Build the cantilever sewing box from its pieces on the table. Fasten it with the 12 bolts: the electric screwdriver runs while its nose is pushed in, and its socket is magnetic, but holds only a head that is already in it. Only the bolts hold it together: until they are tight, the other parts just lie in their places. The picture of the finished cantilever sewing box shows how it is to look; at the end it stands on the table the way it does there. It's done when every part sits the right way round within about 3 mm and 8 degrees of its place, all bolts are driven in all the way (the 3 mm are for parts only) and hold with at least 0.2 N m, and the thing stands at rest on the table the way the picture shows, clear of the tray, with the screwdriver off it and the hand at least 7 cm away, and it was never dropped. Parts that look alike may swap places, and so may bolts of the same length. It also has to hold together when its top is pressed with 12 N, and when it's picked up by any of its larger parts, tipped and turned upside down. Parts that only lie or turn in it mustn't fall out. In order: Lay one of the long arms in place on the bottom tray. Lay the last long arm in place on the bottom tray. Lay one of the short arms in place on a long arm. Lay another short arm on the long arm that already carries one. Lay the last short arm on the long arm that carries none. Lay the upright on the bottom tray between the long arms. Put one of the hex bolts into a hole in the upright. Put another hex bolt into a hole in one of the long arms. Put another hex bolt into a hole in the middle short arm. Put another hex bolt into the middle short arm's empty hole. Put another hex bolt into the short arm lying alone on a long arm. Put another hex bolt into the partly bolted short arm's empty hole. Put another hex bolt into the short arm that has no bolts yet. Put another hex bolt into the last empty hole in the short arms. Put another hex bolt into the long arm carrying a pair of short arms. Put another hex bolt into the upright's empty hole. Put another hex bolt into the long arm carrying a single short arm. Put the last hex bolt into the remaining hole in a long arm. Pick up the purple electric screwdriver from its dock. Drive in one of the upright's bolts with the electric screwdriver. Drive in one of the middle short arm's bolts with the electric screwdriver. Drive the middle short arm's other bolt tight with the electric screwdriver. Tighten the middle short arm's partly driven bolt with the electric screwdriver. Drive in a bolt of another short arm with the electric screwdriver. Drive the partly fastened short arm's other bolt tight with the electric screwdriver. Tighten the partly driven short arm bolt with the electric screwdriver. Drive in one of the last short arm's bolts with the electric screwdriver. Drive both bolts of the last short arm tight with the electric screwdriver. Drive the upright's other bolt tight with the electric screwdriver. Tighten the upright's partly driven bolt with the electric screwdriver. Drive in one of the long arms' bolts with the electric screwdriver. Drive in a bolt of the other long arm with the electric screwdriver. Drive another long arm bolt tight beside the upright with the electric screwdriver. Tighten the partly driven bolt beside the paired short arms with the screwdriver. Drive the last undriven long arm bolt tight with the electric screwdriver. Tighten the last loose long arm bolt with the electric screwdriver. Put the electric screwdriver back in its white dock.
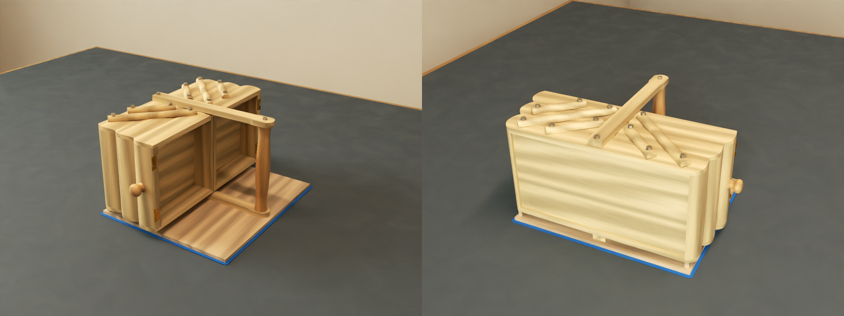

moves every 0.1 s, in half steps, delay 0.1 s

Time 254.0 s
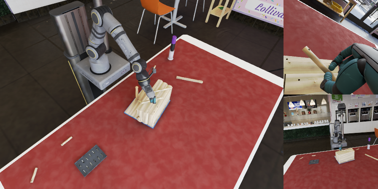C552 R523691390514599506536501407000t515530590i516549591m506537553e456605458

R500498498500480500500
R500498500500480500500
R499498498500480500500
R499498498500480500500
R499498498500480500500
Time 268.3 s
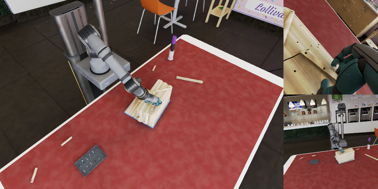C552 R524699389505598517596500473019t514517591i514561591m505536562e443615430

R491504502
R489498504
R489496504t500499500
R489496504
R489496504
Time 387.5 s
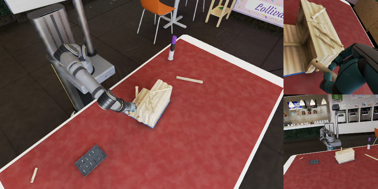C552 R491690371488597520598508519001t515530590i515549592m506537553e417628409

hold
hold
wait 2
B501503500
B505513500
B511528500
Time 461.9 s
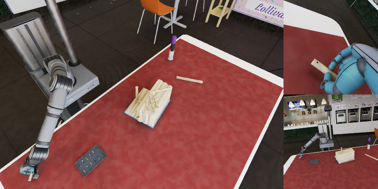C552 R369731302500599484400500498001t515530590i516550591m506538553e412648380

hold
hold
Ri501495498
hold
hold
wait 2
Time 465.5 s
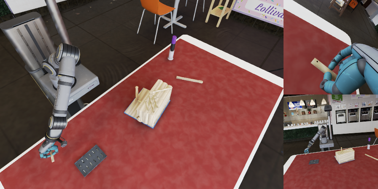C552 R398711321509599486413501451001t515530590i516550592m506538553e422624406

R600458563500460498500
R600460563502460499500
R600462563502460499500
R600462563502460499500
R601464561502460499500
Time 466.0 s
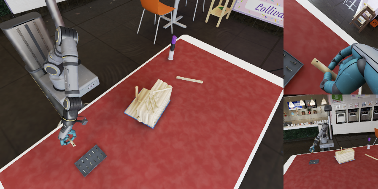C552 R421702335514599491433502426001t515530590i516550592m506538553e418613424

R603466559502460499500
R602468557502460499500
R600468557502462499500
R596470556502462499500
R594474555500464498500
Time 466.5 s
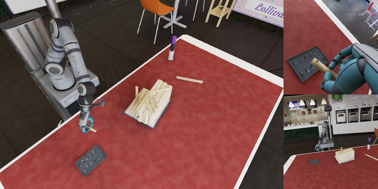C552 R444694349517599497458504409001t515530590i516550592m506538553e412608434

R591476557500464498500
R591478557502464500500
R595476558502460500500
R601478561502458499500
R602480563502456499500
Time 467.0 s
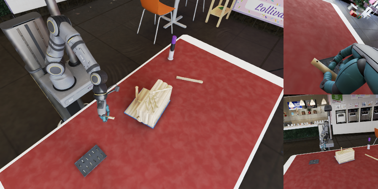C552 R466689362517599502487504401001t515530590i516550592m506538553e409607437

R603482561502454499500
R594490555502456499500
R582500546502458499500t500505497
R562512535502466499500
R544520523502474499500
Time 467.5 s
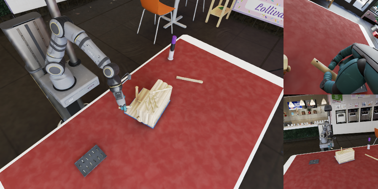C552 R487687376515598509520506402001t515530590i516550592m506538553e411608437

R524520512
R511512505500494498500
hold
hold
hold
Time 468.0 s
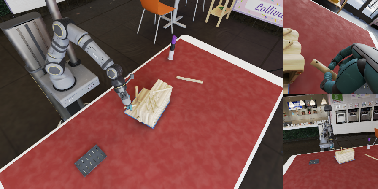C552 R491690378515598511529506405001t515530590i516550592m506538553e414609436

R499498498
hold
B501503500
B503512500
Rt501505498 B507525500
B510538500
B513548500
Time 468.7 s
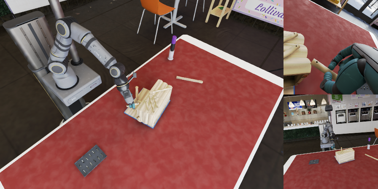C552 R497689382515598511529506405001t515530590i516550591m506538553e418609438

Ri500494497 B515556500
Rt500506497 B517561499
B517562499
B517560500
B515555500
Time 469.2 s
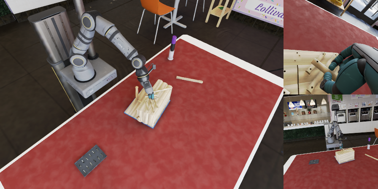C552 R524690399515598511529506404001t515530590i515549591m506538553e444609454

B513547500
B510536500
B507524500
hold
hold
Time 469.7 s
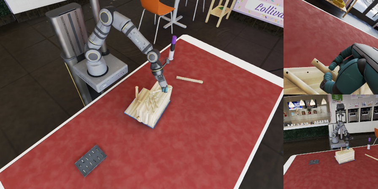C552 R541690409515598511529506404001t515530590i515549591m506538553e463609466

hold
hold
hold
hold
hold
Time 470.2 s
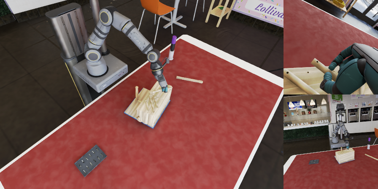C552 R540690409515598511529506404001t515530590i515549591m506538553e463609467

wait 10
R499512498500500498500
R499528498501500496500
R499542498
R500544498503500497500
R500540500503500497500
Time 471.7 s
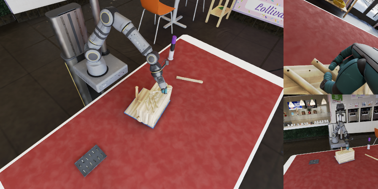C552 R540694409516598511529506405001t515530590i515549591m506538553e465610467

R498532500
R498520500
hold
hold
Rt500506497
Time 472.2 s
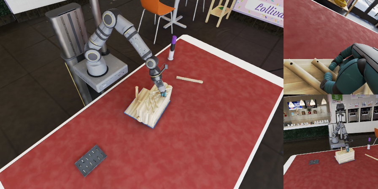C552 R540700409518598512529507405001t515530590i515549591m506538553e468612466

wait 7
R500502500500498500500
R500500500500494498500
hold
hold
R500502500
R498502500
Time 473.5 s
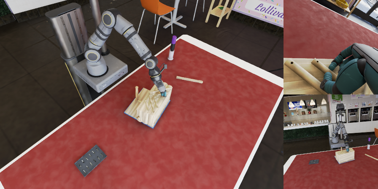C552 R540700409518597513532507405001t515530590i515549591m506538553e467612466

hold
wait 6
Rt500503499i501497499
Rt500499500i500501500
hold
Rt500498500i500502500
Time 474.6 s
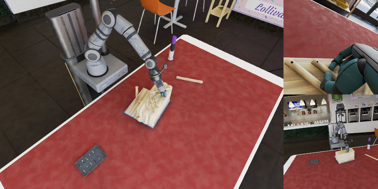C552 R540700409518597513532507405002t515530590i515550591m506538553e467612466

Rt500497500i500503500
Rt500495500i499504500
Ri499504501
Rt500495501i499504501
Rt499495502
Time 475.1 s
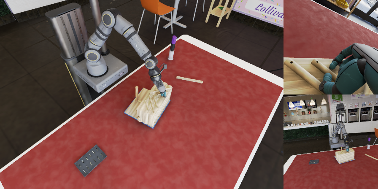C552 R540700409518597513532507405006t515527589i515553591m506538553e467611465

hold
hold
R500504500t499496501
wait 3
Rt499497502i499500500
hold
Ri500499500
R498496501
R496480501
R486458497
R472442487t500501500m500499502
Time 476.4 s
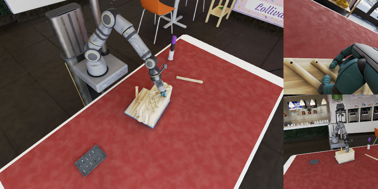C552 R540699410518597514532507405011t514523591i515554591m506538553e466611465

R459440482m500499505
R457450484t500502499m500498506
R466464488m500499506
R481480493m500500505
hold
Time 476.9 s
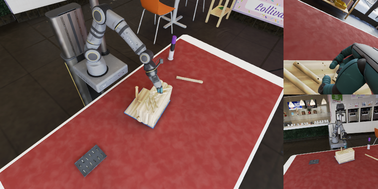C552 R533688407518597513532507405008t514524591i515554591m506536559e455605464

hold
R500500498
hold
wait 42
B499504500
B498513500
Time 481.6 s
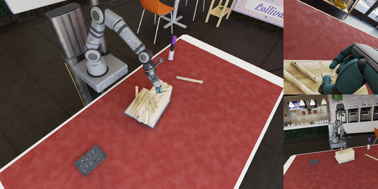C552 R532687407518597513532507405008t514524590i515554592m506536562e455605464

B496524500
B494535500
B492545500
B490553500
B489560500
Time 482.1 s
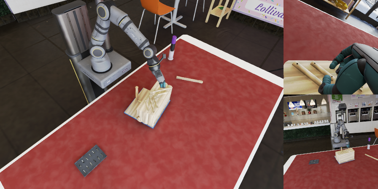C552 R539687418518597513532507405008t514524590i515554592m506536562e462605476

B488565500
B488568500
B488568500
B488567500
B488565500
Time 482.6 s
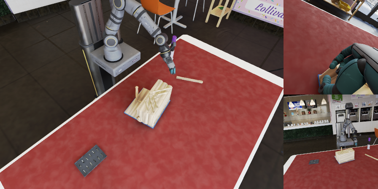C552 R558687447518597513532507405008t514524590i515554592m506536562e480605505

B489560501
B490553501
B492545500
B494536500
B496525500
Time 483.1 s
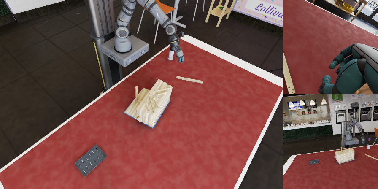C552 R574687473518598513532507405008t514524590i515554592m506536562e496605531

B497513500
hold
hold
hold
hold
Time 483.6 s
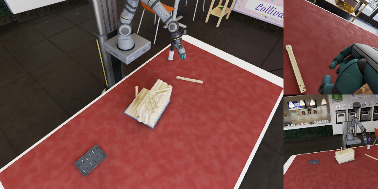C552 R577687479518597513532507405008t514524590i515554592m506536562e500605537

hold
hold
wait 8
Rt500499500i500502500
R507496496500508502500t500495500i500505500
R520492492498520501500
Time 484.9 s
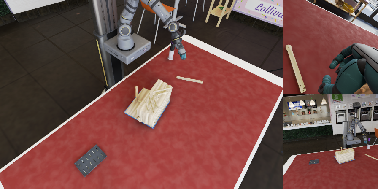C552 R577687479518597513532507405009t514524590i515555592m506536562e500605536

R542500489495538503500
R561516484492554506500
R573534480490562508500
R571546480490560508500
R555550484492550506500
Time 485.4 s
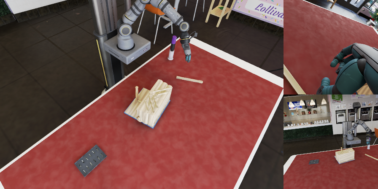C552 R589690475516599502497503400016t514519590i515559592m506537562e515614542

R537548490497536503500
R520534494498520501500
hold
hold
R499498498500500500500
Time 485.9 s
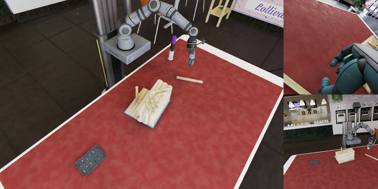C552 R595698474514599496475499403016t514519590i515559592m506537562e529629542

hold
hold
R499500498
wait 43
R500514498
R505532497
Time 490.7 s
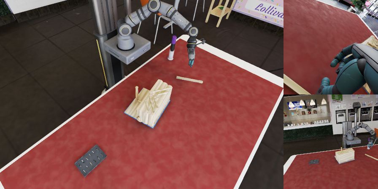C552 R595698474513599496475499403016t514519590i515559592m506537562e529629542

R509554498
R511568498
R515584497
R517594496
R518600494500500498500
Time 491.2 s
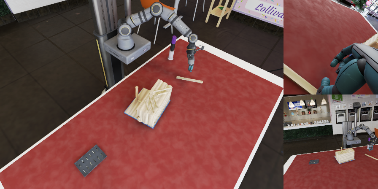C552 R598712473513599496475499403016t514519590i515559592m506537562e533635541

R517598496
R514588495
R509576496
R503558497
R501542496
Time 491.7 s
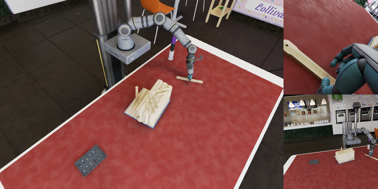C552 R601732472514599496475500403016t514519590i515559592m506537562e539650538

R499522498
R499508498
hold
Ri499500500
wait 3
R499500498502500500500
R499500496
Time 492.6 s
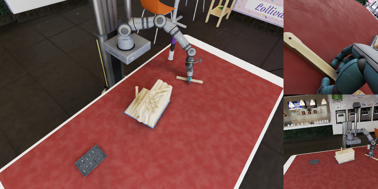C552 R601736472514599496475500403016t514519590i514559591m506537562e540654537

Rt500501500
Rt500503499i501497499m500500499
Rt500505499i501495499m500500497
hold
Rt500504499m500500497
